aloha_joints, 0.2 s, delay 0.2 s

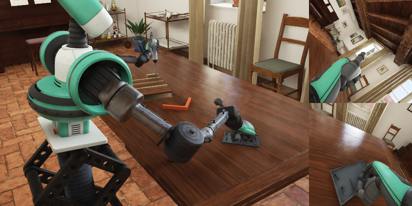R joints 48 47 -52 86 39 -49 54, 618 -247 10, 7 24 -97, 98 -21 2, 2, tips 17 35 106, 18 60 108, 6 43 75, -10 40 67, -21 39 60. L joints 67 55 -70 56 122 41 51, 730 549 283, 95 -16 26, -14 -98 -10, 0, tips 68 -94 79, 21 -36 78, 5 -29 67, -11 -27 63, -27 -33 69. Torso joints 232. Base. Camera -230 -1033 706, 44 79 -41, 86 -50 -4
[1.164, 0.957, -1.220, 0.971, 2.130, 0.717, 0.888, 0.00, 0.068, -0.094, 0.079, 0.021, -0.036, 0.078, 0.005, -0.029, 0.067, -0.011, -0.027, 0.063, -0.027, -0.033, 0.069, 0.841, 0.829, -0.915, 1.501, 0.687, -0.856, 0.938, 0.02, 0.017, 0.035, 0.106, 0.018, 0.060, 0.108, 0.006, 0.043, 0.075, -0.010, 0.040, 0.067, -0.021, 0.039, 0.060, 0.232, 0.000, 0.000, 0.000]

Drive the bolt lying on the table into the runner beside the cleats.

[1.163, 0.950, -1.222, 0.946, 2.110, 0.707, 0.909, 0.00, 0.064, -0.095, 0.080, 0.022, -0.037, 0.073, 0.005, -0.031, 0.060, -0.011, -0.030, 0.059, -0.027, -0.033, 0.065, 0.840, 0.830, -0.915, 1.503, 0.687, -0.855, 0.938, 0.02, 0.018, 0.034, 0.107, 0.018, 0.059, 0.108, 0.006, 0.044, 0.074, -0.010, 0.041, 0.066, -0.021, 0.038, 0.060, 0.232, 0.000, 0.000, 0.000]
